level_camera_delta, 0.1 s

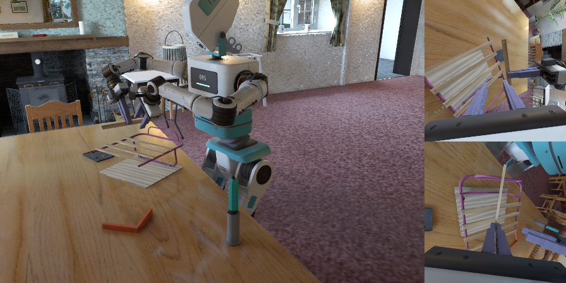R -394 499 1634, 36 82 -46, 61 -57 -54, 4. L -321 467 1534, -42 71 57, -43 -71 56, 45. Base. Camera 1477, -1 35 94, 100 2 0

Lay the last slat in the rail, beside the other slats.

R507498451495508490496 L500500500499500501497 B500500500
